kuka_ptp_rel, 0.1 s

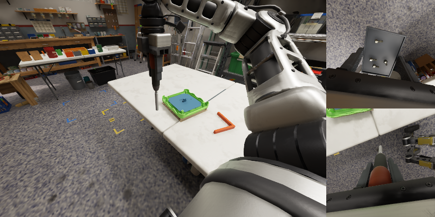R joints 124 53 -97 97 113 -107 141, 415 -266 325, 0 0 -100, -100 8 0, 35. L joints 111 70 -81 109 107 -115 -96, 363 334 294, -1 0 -100, 66 -76 0, 78. Torso joints 341. Base. Head -39 38. Camera 108 -53 466, 61 -50 -62, -63 -78 0

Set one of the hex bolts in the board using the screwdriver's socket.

R: PTP_REL {A1 0.38, A2 1.50, A3 0.06, A4 0.95, A5 -0.07, A6 -0.58, A7 0.67}
R: GRIP(0.4)
L: PTP_REL {A1 -0.36, A2 -1.62, A3 0.01, A4 -0.71, A5 -0.36, A6 0.42, A7 -0.35}
L: GRIP(71.5)
SET_base({forward 0.0, left 0.0, turn_left 0.50})
